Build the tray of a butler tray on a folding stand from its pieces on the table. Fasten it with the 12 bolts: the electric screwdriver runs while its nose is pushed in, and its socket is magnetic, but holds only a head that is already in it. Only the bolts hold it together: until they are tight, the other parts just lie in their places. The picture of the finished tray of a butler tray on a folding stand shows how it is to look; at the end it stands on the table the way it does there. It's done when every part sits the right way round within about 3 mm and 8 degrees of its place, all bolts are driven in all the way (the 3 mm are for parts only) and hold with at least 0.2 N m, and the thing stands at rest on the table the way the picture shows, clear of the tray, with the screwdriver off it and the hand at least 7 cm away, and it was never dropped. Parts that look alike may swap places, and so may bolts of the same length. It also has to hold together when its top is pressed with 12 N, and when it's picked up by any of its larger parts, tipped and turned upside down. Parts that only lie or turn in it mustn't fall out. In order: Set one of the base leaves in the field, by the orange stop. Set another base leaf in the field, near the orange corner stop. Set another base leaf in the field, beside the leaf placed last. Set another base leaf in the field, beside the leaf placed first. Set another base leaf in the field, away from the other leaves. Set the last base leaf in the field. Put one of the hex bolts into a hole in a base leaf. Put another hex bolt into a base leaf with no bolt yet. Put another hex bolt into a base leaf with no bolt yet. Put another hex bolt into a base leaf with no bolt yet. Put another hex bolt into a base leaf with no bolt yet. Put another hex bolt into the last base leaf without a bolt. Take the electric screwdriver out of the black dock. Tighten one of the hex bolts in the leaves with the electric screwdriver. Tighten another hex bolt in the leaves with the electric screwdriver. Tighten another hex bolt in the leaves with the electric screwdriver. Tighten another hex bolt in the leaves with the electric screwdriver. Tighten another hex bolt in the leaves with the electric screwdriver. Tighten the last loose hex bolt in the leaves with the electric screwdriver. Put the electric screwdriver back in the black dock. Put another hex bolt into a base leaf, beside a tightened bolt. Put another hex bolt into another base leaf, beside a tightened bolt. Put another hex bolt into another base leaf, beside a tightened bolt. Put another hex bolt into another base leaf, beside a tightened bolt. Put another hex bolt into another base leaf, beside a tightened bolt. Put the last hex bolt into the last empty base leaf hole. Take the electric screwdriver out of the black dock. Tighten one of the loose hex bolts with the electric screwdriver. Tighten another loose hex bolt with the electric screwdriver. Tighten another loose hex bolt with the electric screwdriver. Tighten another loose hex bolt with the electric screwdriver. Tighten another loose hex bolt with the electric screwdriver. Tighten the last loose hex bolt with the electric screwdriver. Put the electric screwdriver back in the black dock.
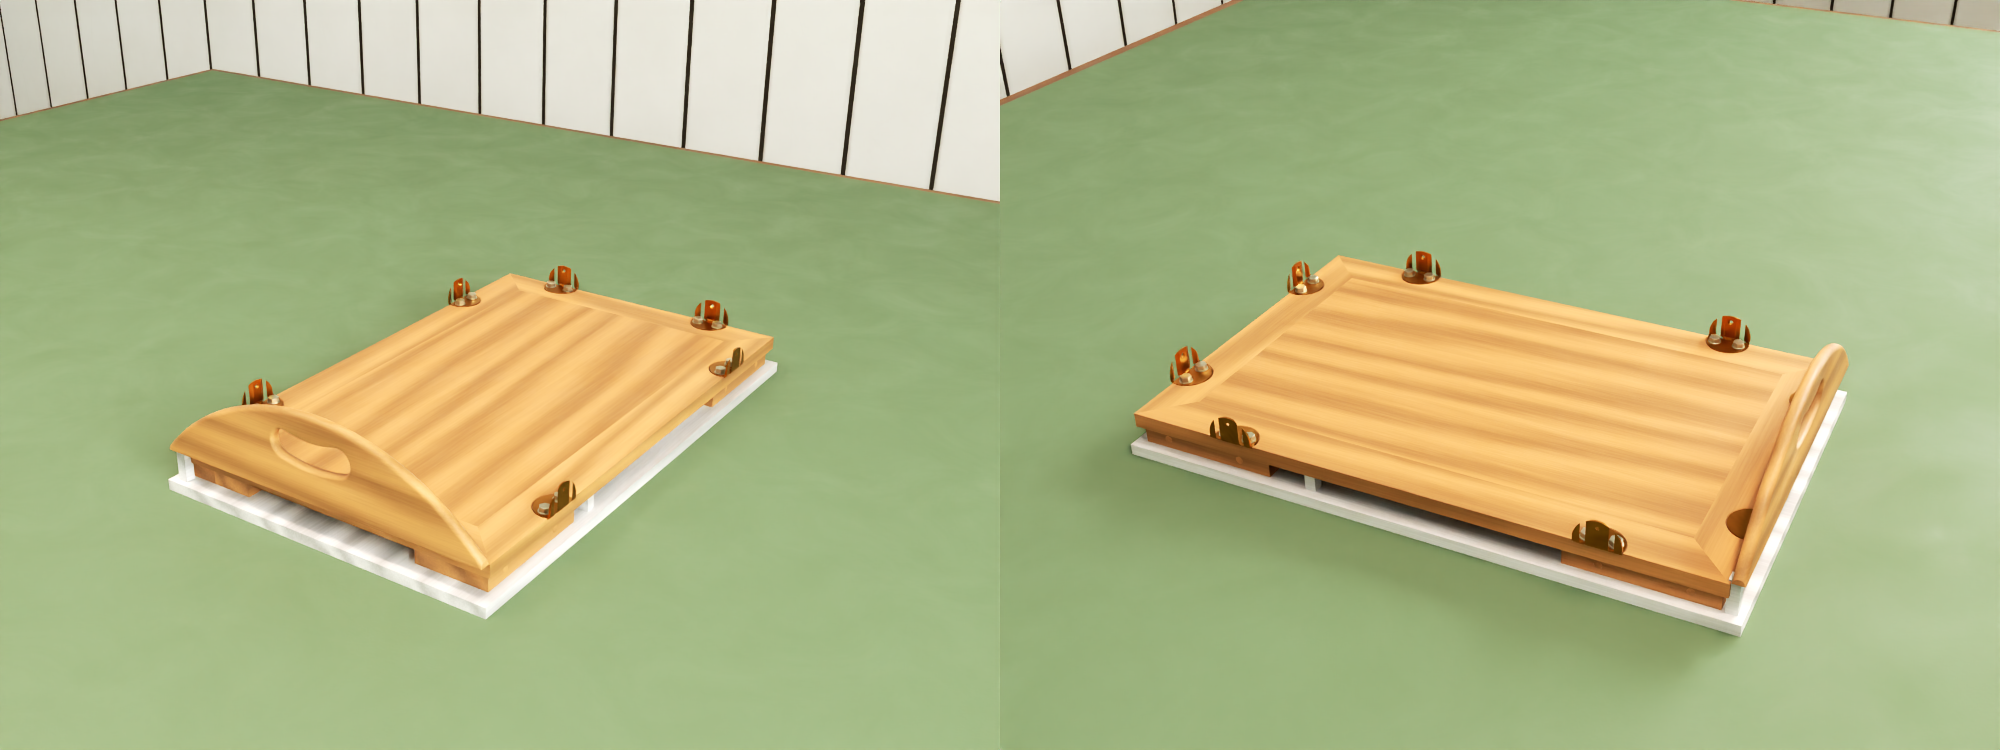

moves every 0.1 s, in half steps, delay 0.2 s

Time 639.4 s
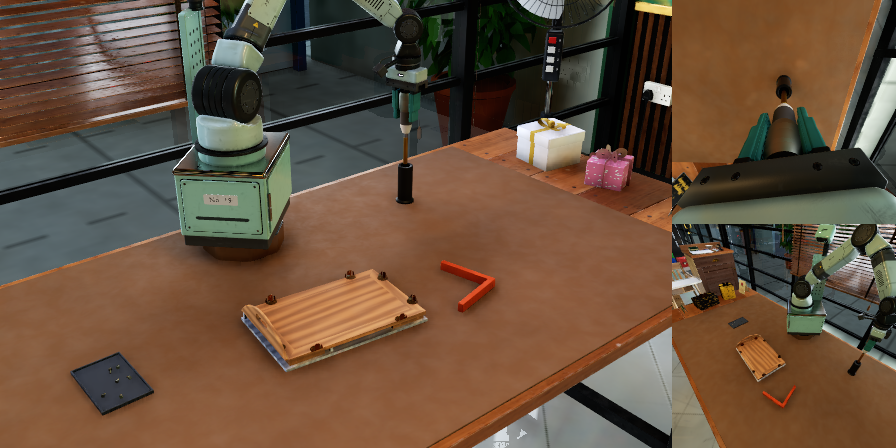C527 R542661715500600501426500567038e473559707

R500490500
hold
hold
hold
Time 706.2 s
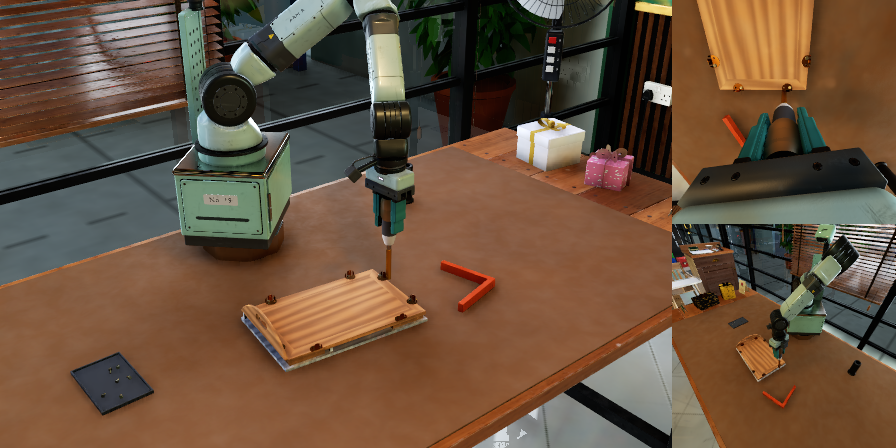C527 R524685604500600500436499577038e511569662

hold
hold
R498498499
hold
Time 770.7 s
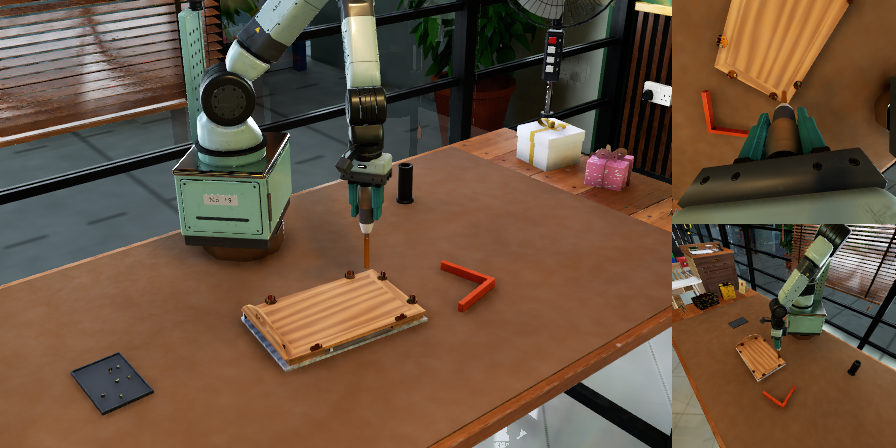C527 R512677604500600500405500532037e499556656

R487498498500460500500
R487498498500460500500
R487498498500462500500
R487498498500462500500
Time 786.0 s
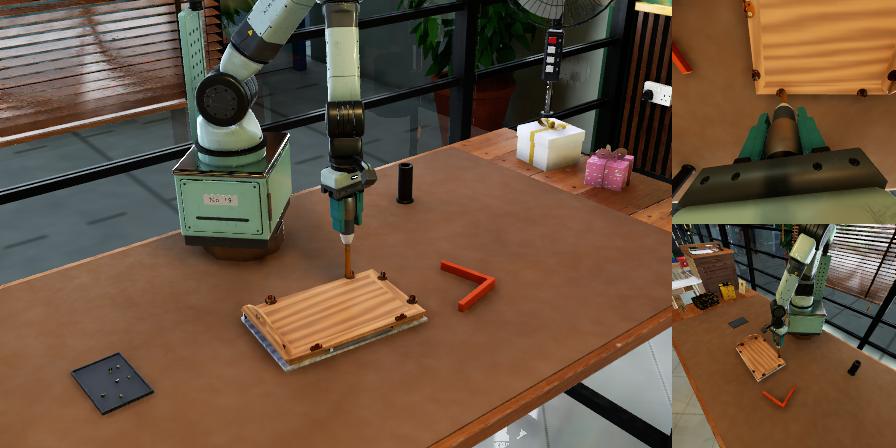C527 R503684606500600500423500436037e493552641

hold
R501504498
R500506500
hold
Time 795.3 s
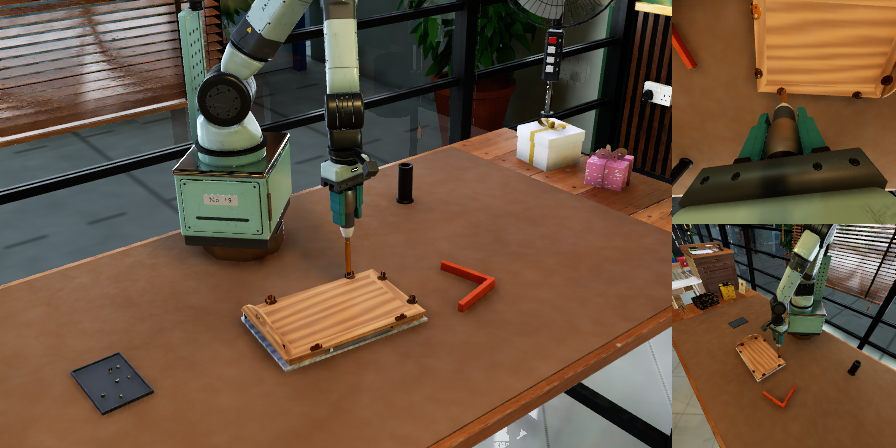C527 R503680605501600499427500432037e492551646

R515486469
R521490446
R522492427
R495494418502502501500
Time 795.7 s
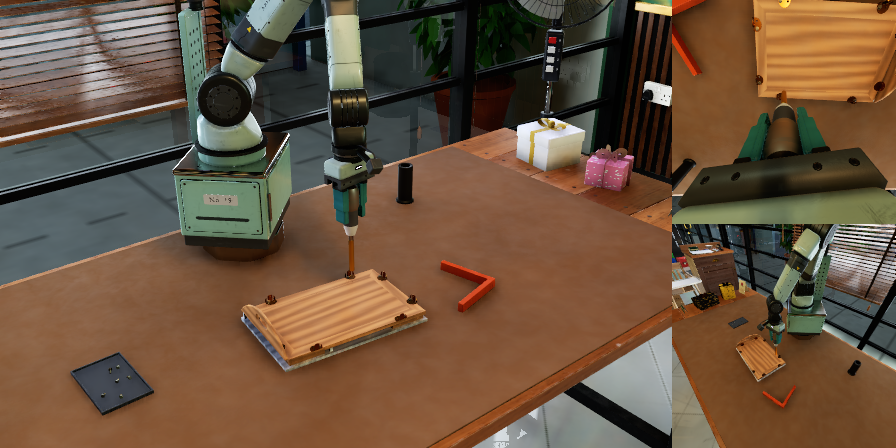C527 R505677600501600500427500432037e492551646

R461496421
R436496427500502500500
R422498434500502500500
R414498441500504500500
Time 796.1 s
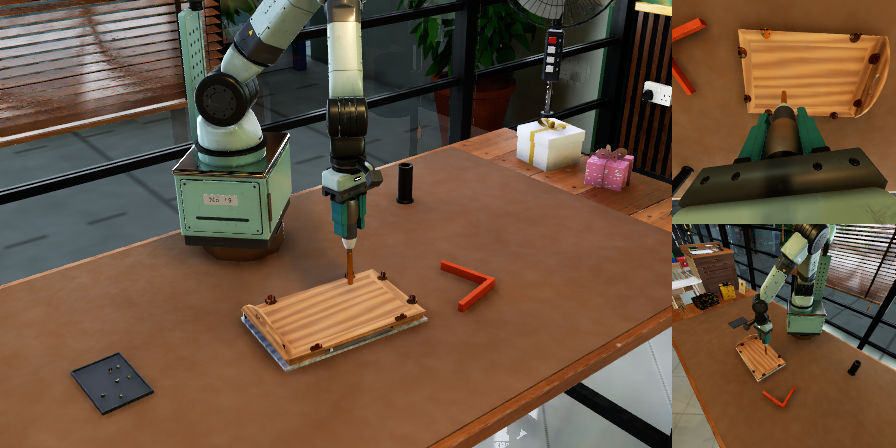C527 R502676584500600500426501433037e495554637

R408498447
R405496457500502503500
R405496471500502503500
R408500501500504500500
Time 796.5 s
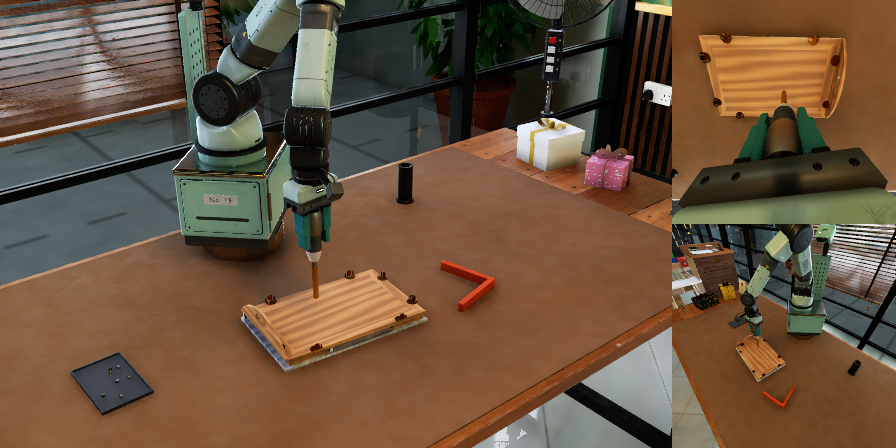C527 R484676572500600501425501434037e490554625

R417504534
R431508549
R446512548
R468518531502500501500
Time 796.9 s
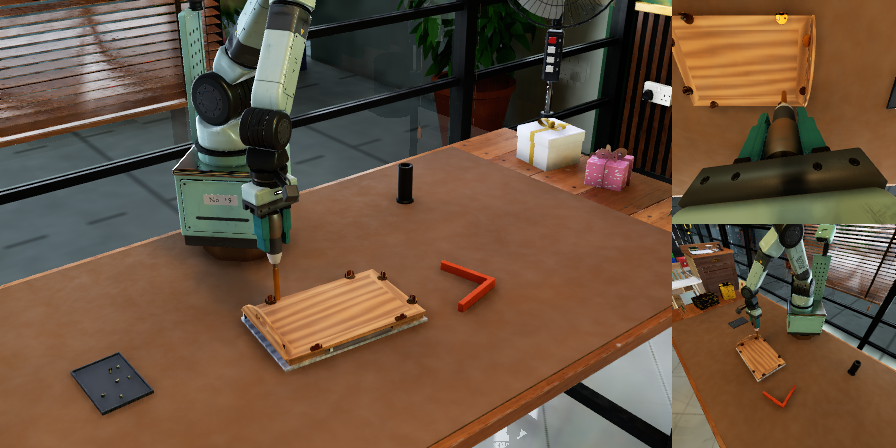C527 R465676574500600501424501436037e481552618

R487522515
R497518505
R500512503
R500506500
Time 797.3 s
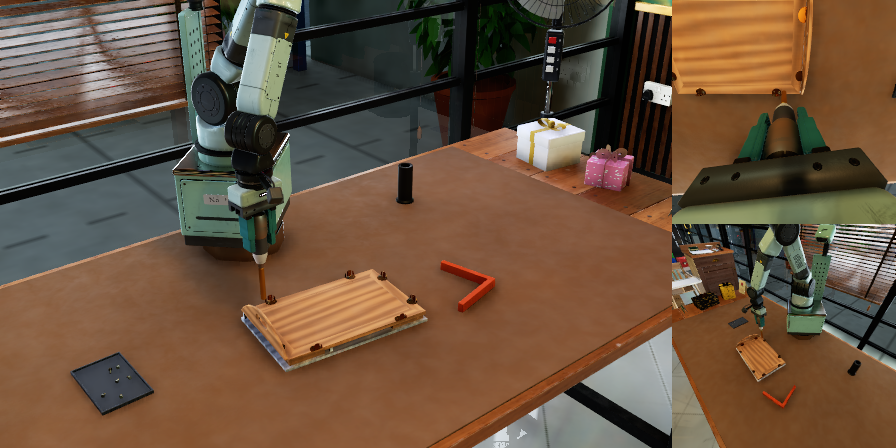C527 R459680580500600501424501436037e476550615

R500502500
hold
hold
hold
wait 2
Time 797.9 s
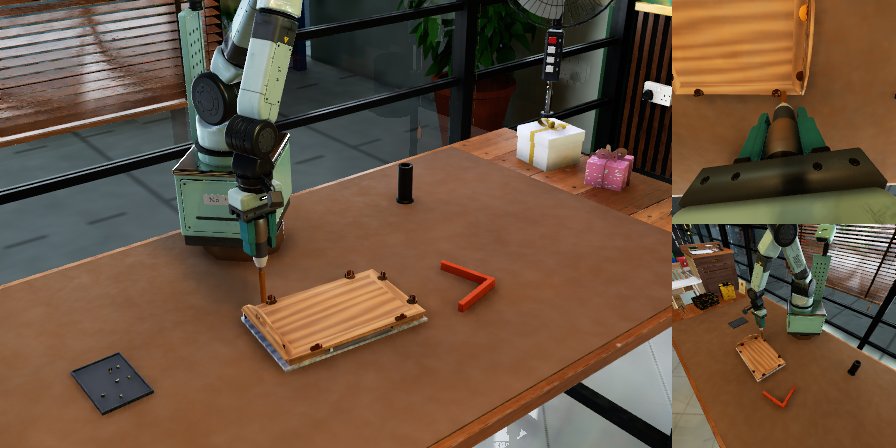C527 R459682580500600501424501436037e477551614

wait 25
R500494500
R500488500
R503488502
R509492504
R511496505
R509498504
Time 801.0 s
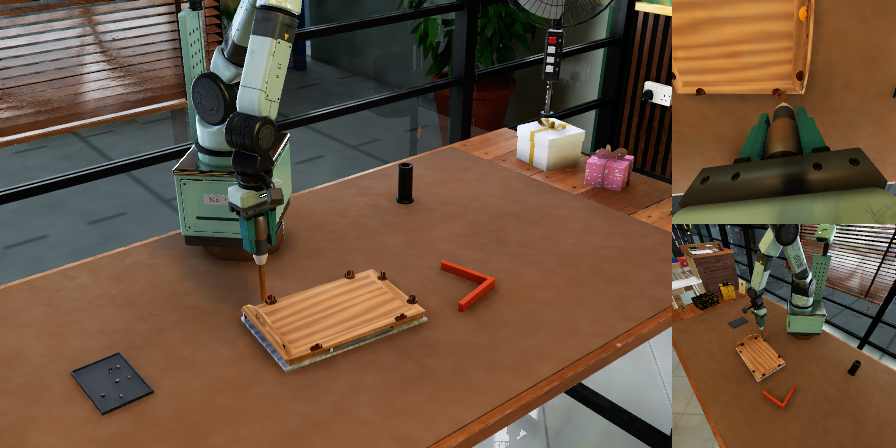C527 R460680580500600501424501436037e477550615

R507498505
R505498503
R502500504
hold
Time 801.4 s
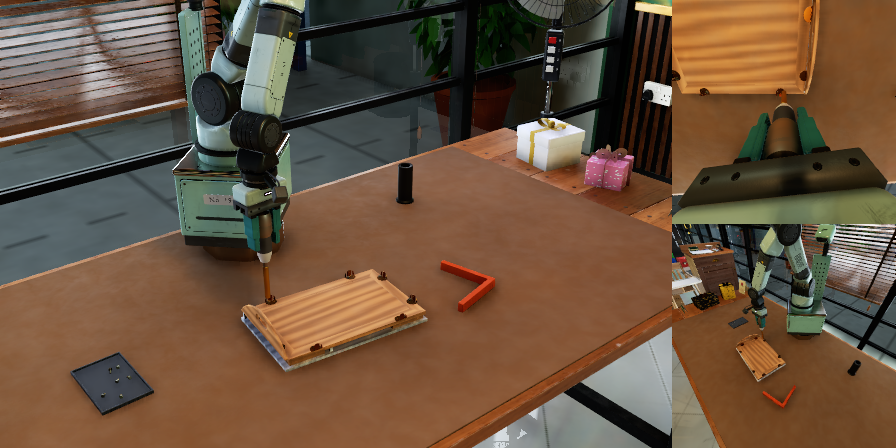C527 R462680581500600501424501436037e477550617

hold
R499498502
hold
hold
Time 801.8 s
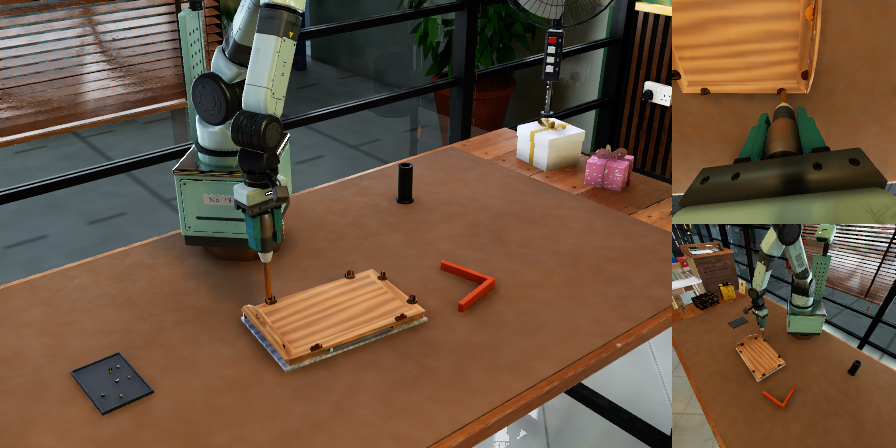C527 R462680581500600501424501436037e477550617

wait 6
R500500500
R500502500
R500502500
R500502500
hold
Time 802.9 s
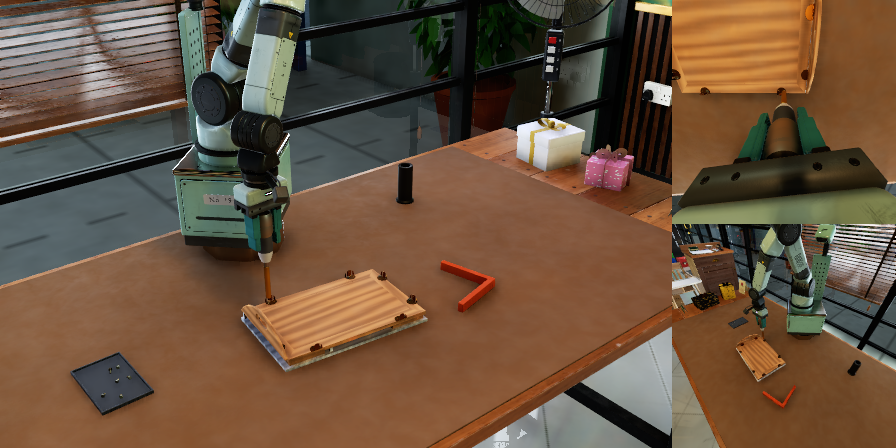C527 R462681582500600501424501436037e477550617

R500502500
R500502500
R500502500
hold
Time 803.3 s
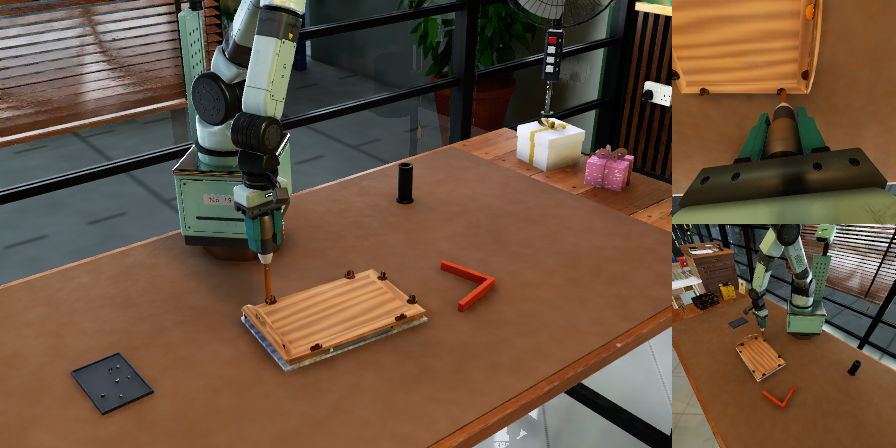C527 R462681582500600501424501436037e477551616

R500502500
hold
R500502500
R500502500
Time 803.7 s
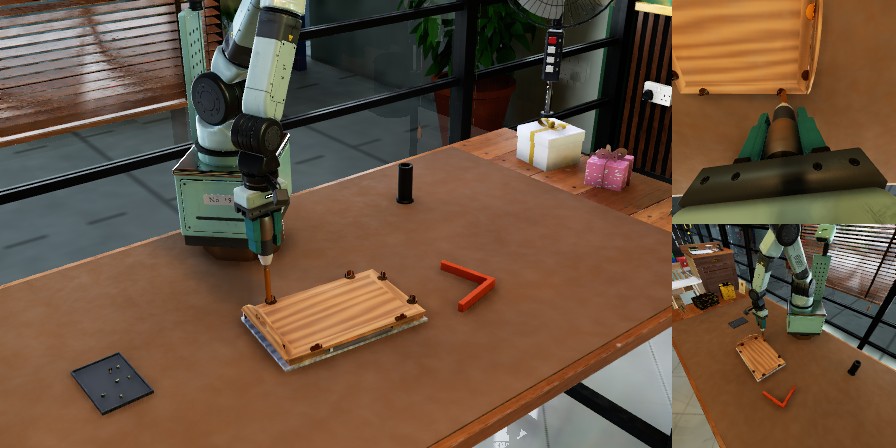C527 R462682582500600501424501436037e477551615

hold
R500502500
hold
R500502500
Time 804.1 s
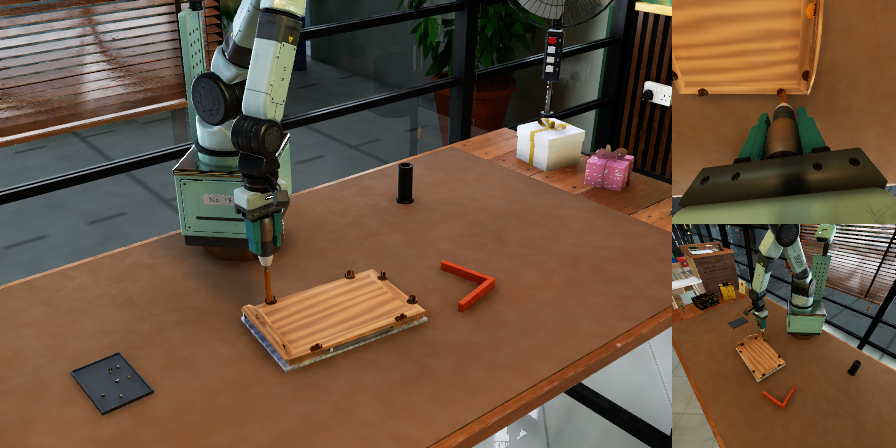C527 R462682582500600501424501436037e477551615

R500502500
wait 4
R500500500
hold
hold
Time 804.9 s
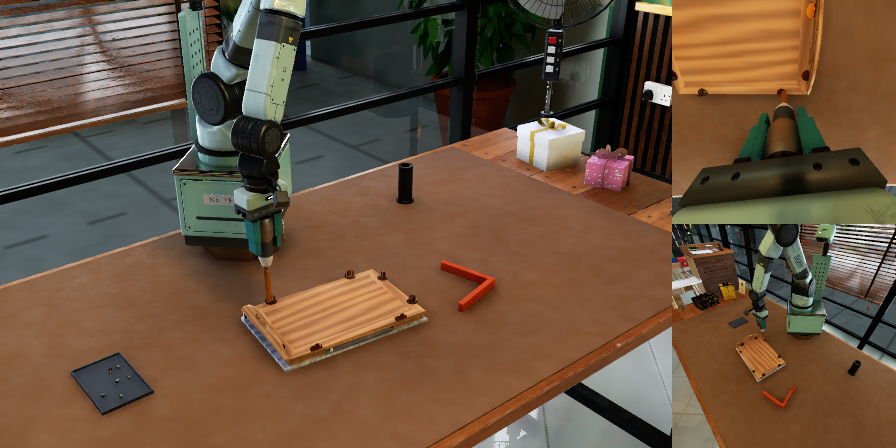C527 R462683582500600501424501436037e478551614

hold
hold
R500502500
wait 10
R499500502
hold
hold
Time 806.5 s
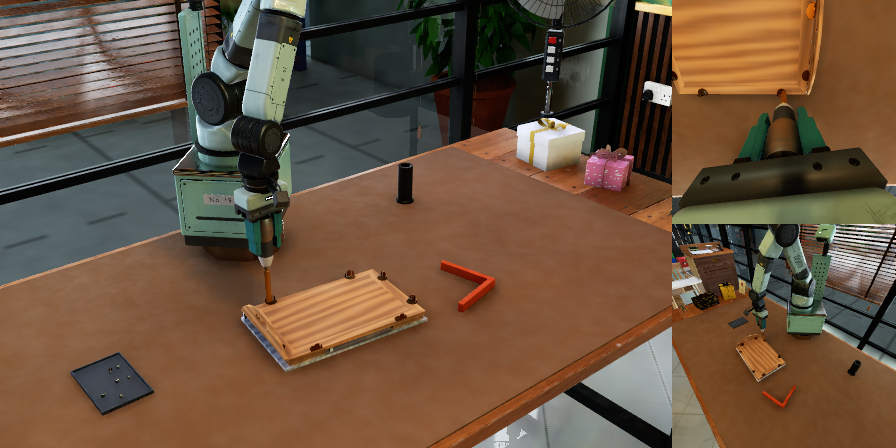C527 R462683582500600501424501436037e478551614

hold
hold
hold
R498500499
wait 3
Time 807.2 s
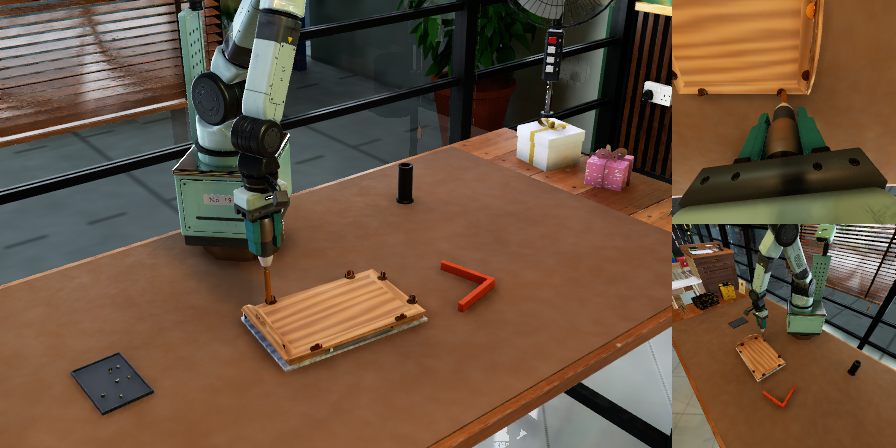C527 R462683582500600501424501436037e477551614

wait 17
R500502500
hold
R500504500
hold
R500504500
hold
R500504500
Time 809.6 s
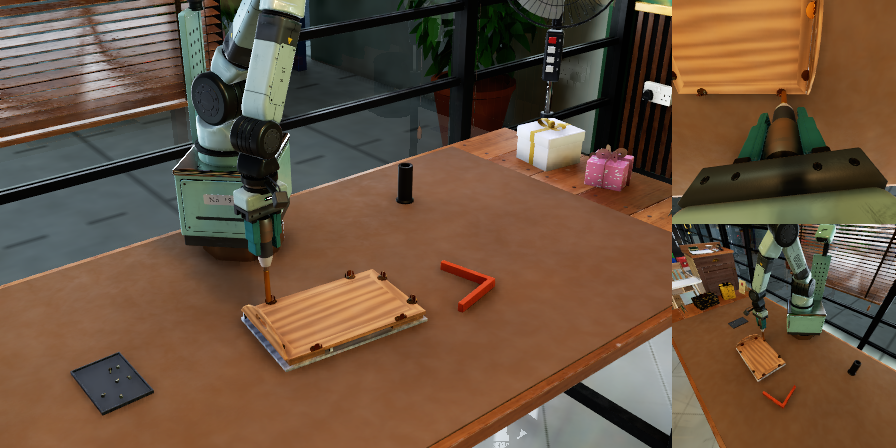C527 R462683582500600501424501436037e477551614

hold
R500504500
hold
R500504500
hold
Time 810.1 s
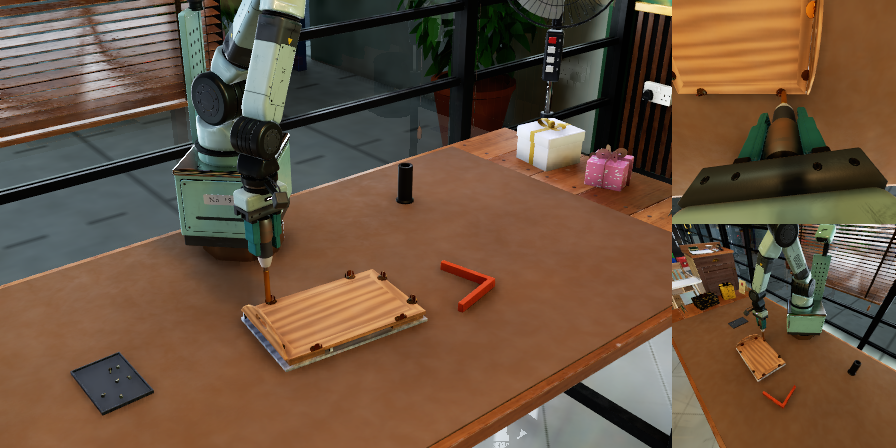C527 R462683582500600502424501436037e477551614

hold
R500504500
hold
hold
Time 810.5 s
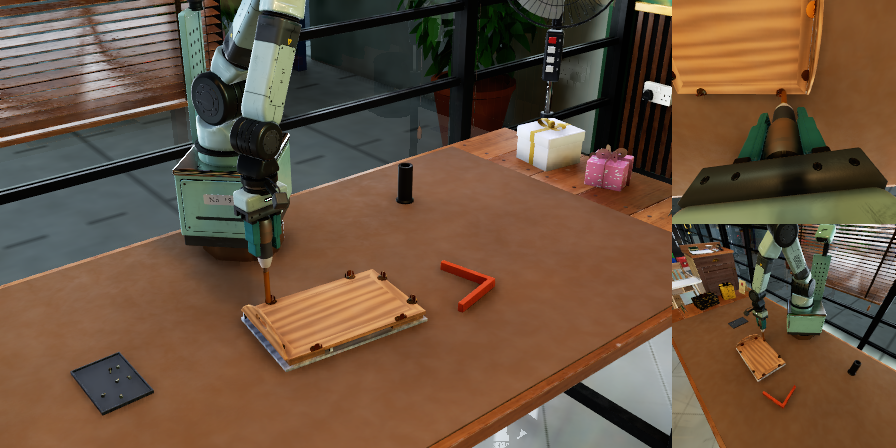C527 R461683582500600501424501436037e477552613

R500504500
hold
hold
hold
hold
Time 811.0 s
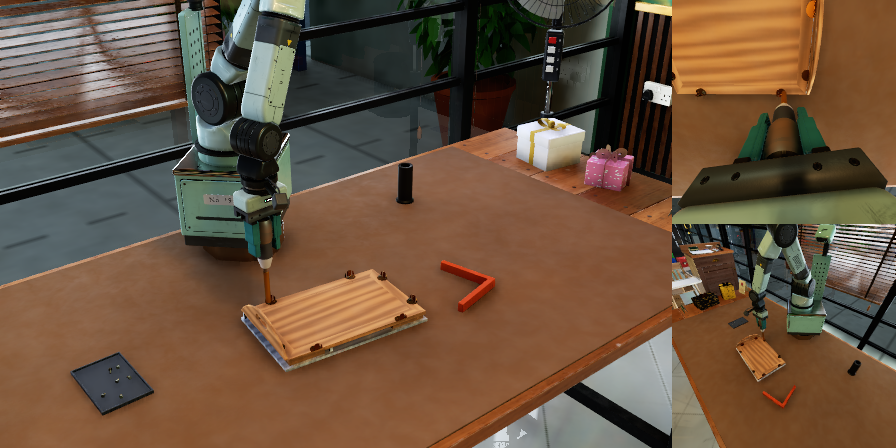C527 R461684582500600501424501436037e477552613

hold
hold
hold
hold
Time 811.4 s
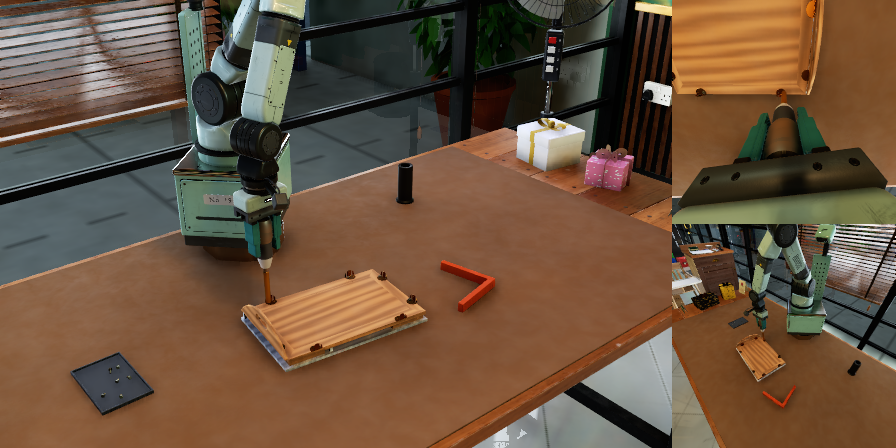C527 R461684582500600502424501436037e477552613

hold
hold
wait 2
R500504500
hold
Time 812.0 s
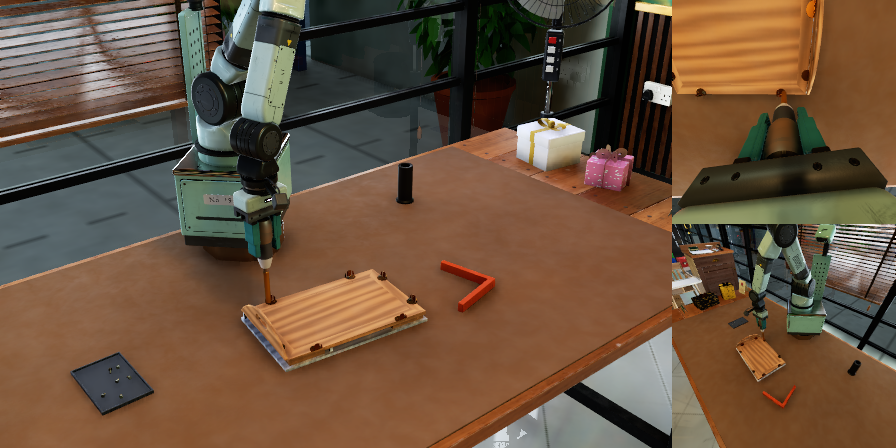C527 R461684582500600501424501436037e477552613

R500504500
R500504500
R500506500
hold
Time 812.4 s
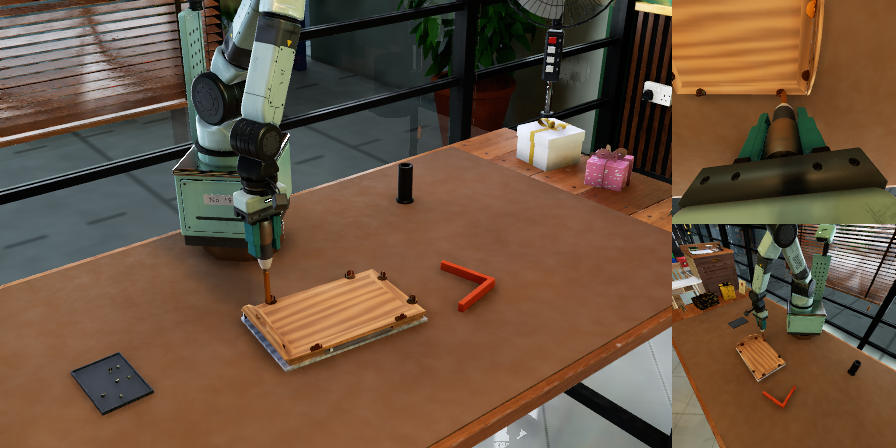C527 R461684582500600501424501436037e477552613

hold
hold
hold
R500504500
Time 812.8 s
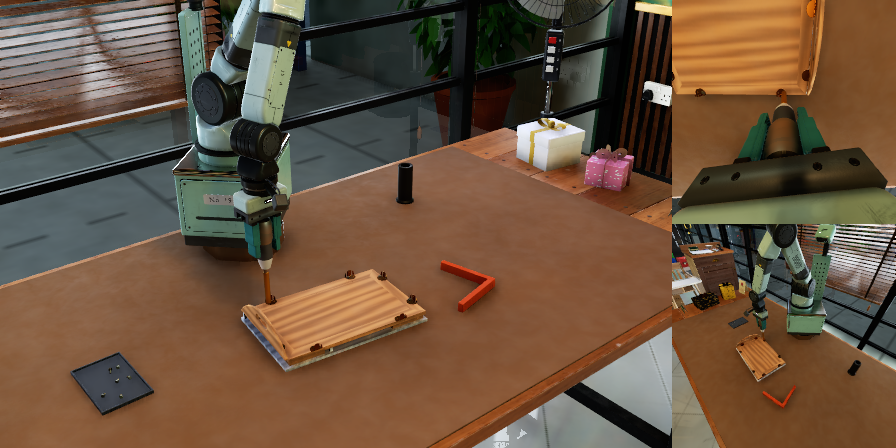C527 R461684582500600501424501436037e477552613

R500506500
hold
hold
hold
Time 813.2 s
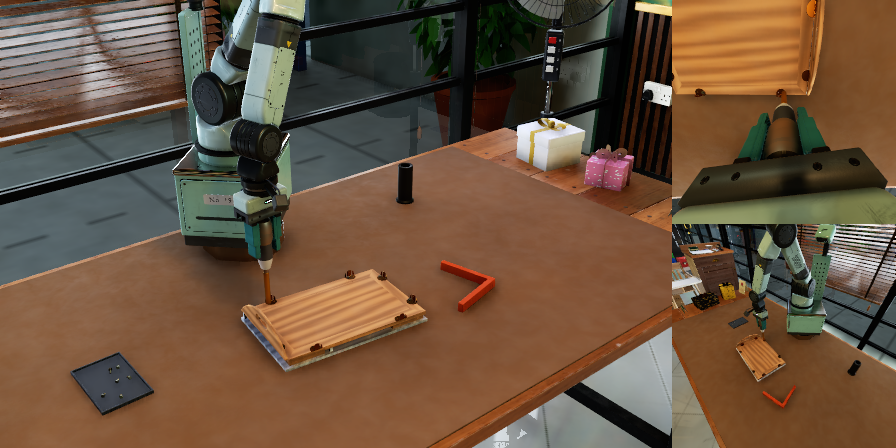C527 R461685582500600501424501435037e477552612

hold
hold
R500506500
hold
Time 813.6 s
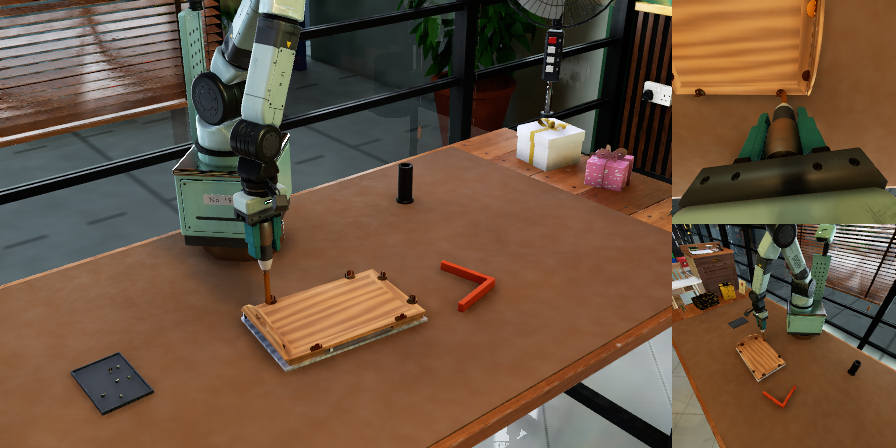C527 R461685582500600501424501436037e477552612

hold
hold
hold
hold
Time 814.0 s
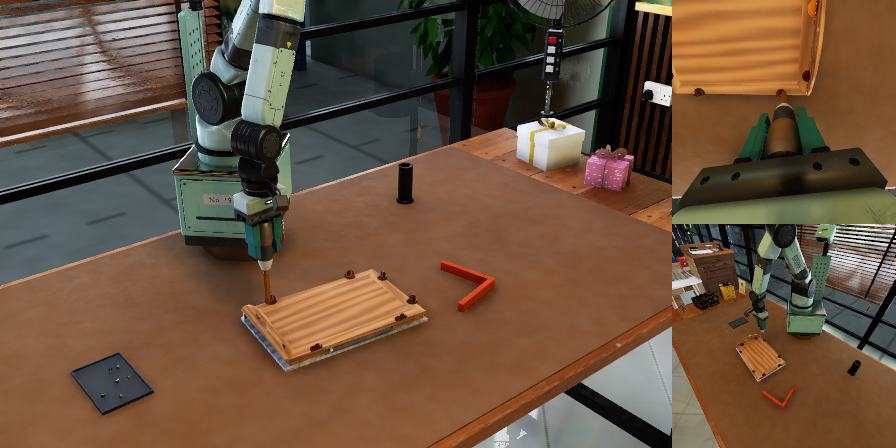C527 R461685582500600501424501435037e477552612

hold
R500506500
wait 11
R500502500499498502500
R500500500499492502500
R501494498500490500500
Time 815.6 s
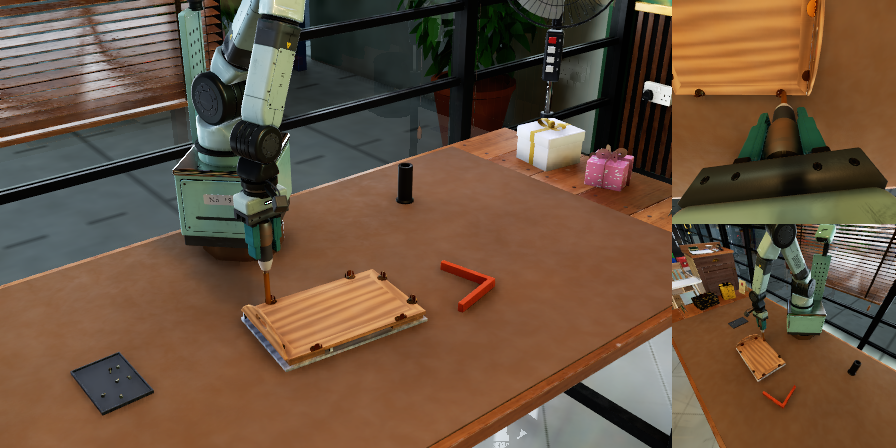C527 R461685582500600501424501436037e477552612

R501478498
R501472498
R500478500
R500490500
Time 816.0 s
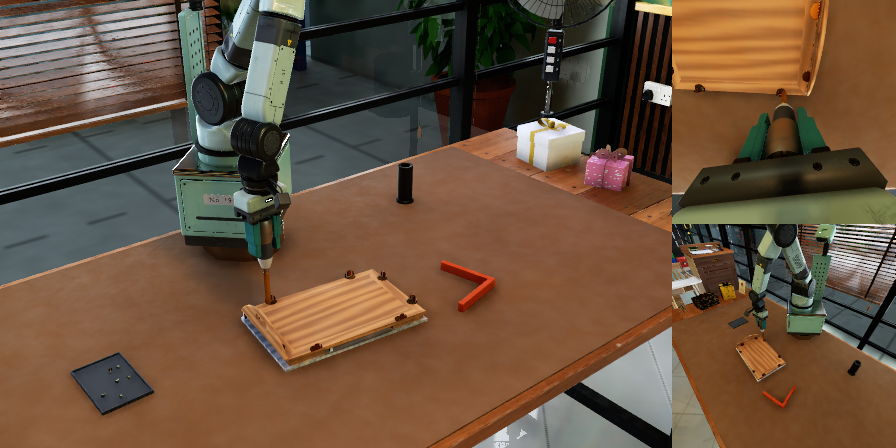C527 R462683581500600501427501432037e477551614

hold
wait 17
R500498500
R501494498
R502490497
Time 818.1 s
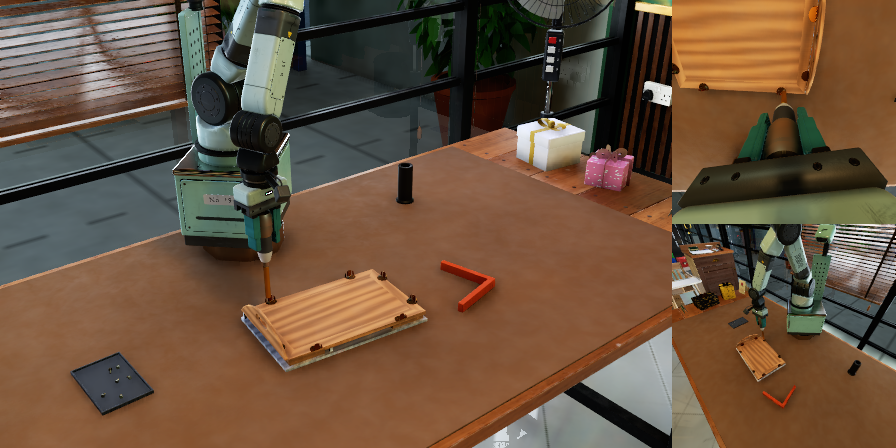C527 R462680581500600501427501432037e477550617

R503488495
R507486490499502502500
R513488478500506500500
R520490468500512500500
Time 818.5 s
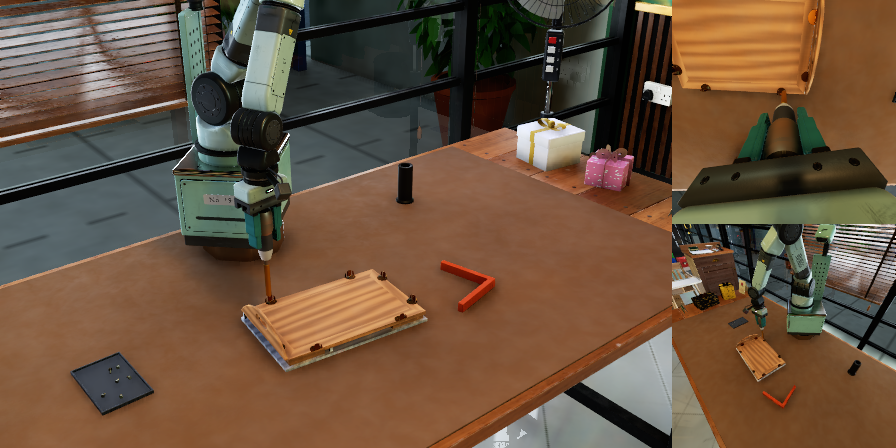C527 R462678581500600501427501432037e477549618

R524492463500522500500
R527494463500528500500
R526496464500534500500
R524494466500538500500
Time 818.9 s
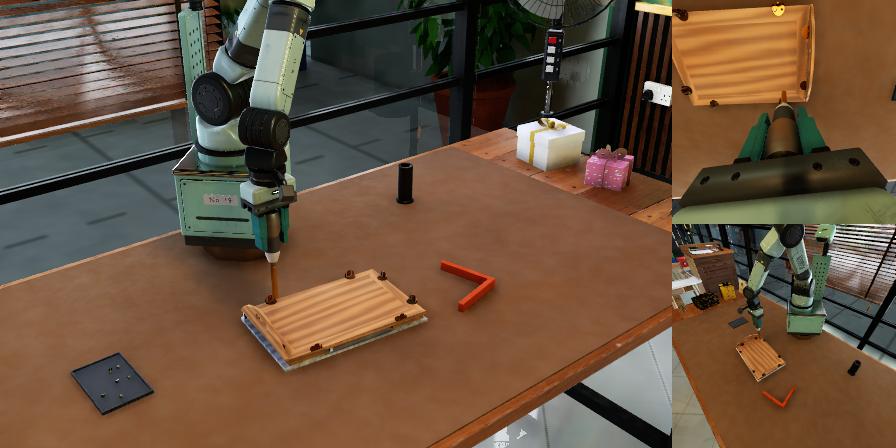C527 R467677574500600501419501441037e481551619

R524494470500538500500
R523496475499538502500
R527496480499538502500
R528496485500538500500
